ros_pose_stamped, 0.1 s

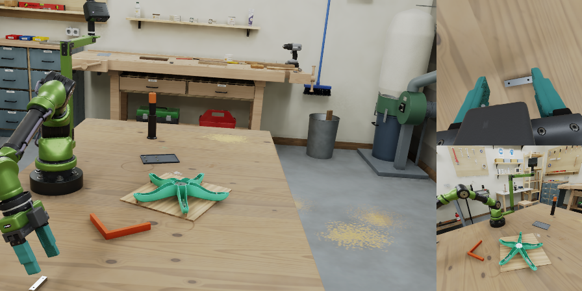R 165 -542 63, 40 -8 -91, -20 -98 0, 62. Camera 527 -1404 626, 1 95 -30, 100 2 7
pose: {position: {x: 0.1647, y: -0.5422, z: 0.0632}, orientation: {x: 0.973, y: -0.100, z: 0.209, w: 0.019}}
gripper: {position: 0.0623}

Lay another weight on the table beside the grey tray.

pose: {position: {x: 0.1514, y: -0.5502, z: 0.0537}, orientation: {x: 0.973, y: -0.087, z: 0.214, w: 0.020}}
